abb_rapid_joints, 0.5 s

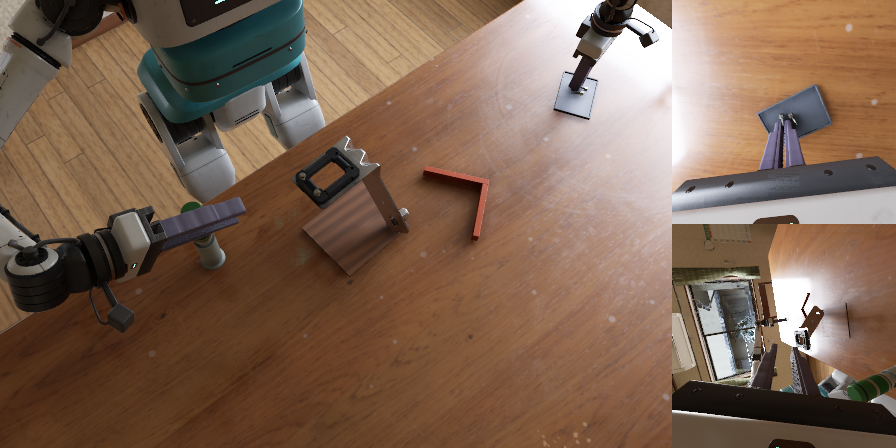R joints 46 63 -31 94 -42 80 -141, 447 -201 1076, 0 94 -33, -27 -32 -91, 25. L joints 51 72 -61 58 -95 77 1, 415 635 775, 0 0 -100, 30 -95 0, 5. Torso joints 339. Base. Camera 868 -302 1828, -38 25 -89, 55 83 0
T_ROB_R: MoveAbsJ [45.8,63.4,-30.7,94.1,-42.4,80.3,-140.7], vmax, fine, tool0;
T_ROB_R: g_MoveTo 25.3;
T_ROB_L: MoveAbsJ [51.1,72.5,-60.7,58.1,-95.1,77.2,0.8], vmax, fine, tool0;
T_ROB_L: g_MoveTo 4.6;
Set_torso [338.5];
Set_base [0.0,0.0,0.0];

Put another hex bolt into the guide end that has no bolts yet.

T_ROB_R: MoveAbsJ [45.9,63.3,-30.8,94.0,-42.5,80.4,-140.6], vmax, fine, tool0;
T_ROB_L: MoveAbsJ [49.7,72.2,-58.6,58.1,-95.9,77.6,0.8], vmax, fine, tool0;
T_ROB_L: g_MoveTo 3.8;
Set_base [-0.1,0.0,0.0];
